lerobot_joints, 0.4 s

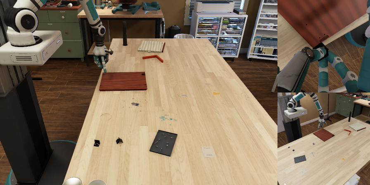R joints -53 48 110 -1 22 -129, 348 381 844, 0 -1 -100, -100 -5 0, 1, tips 0 -6 147, 101 -33 138, 6 7 147, -7 8 147, -101 -33 138. Torso joints 780. Base. Camera 625 -1077 1505, -1 86 -52, 100 1 0
{"j1.pos": -53.0, "j2.pos": 47.6, "j3.pos": 110.2, "j4.pos": -0.6, "j5.pos": 22.3, "j6.pos": -129.1, "grip.pos": 1, "thumb_x.pos": 0.0, "thumb_y.pos": -6.3, "thumb_z.pos": 146.7, "index_x.pos": 101.3, "index_y.pos": -33.0, "index_z.pos": 138.0, "middle_x.pos": 6.2, "middle_y.pos": 7.2, "middle_z.pos": 147.3, "ring_x.pos": -6.7, "ring_y.pos": 7.9, "ring_z.pos": 146.8, "little_x.pos": -101.3, "little_y.pos": -33.2, "little_z.pos": 137.8, "t1.pos": 780.0, "forward.pos": 0.0, "left.pos": 0.0, "turn_left.pos": 0.0}

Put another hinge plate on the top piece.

{"j1.pos": -52.8, "j2.pos": 48.0, "j3.pos": 110.1, "j4.pos": -0.1, "j5.pos": 21.7, "j6.pos": -129.9, "grip.pos": 0, "thumb_x.pos": 0.0, "thumb_y.pos": -2.7, "thumb_z.pos": 144.9, "index_x.pos": 101.4, "index_y.pos": -33.1, "index_z.pos": 137.9, "middle_x.pos": 2.4, "middle_y.pos": 3.6, "middle_z.pos": 144.4, "ring_x.pos": -3.8, "ring_y.pos": 5.2, "ring_z.pos": 144.8, "little_x.pos": -101.4, "little_y.pos": -33.2, "little_z.pos": 137.7, "t1.pos": 780.0, "forward.pos": -0.1, "left.pos": 0.2, "turn_left.pos": 0.0}
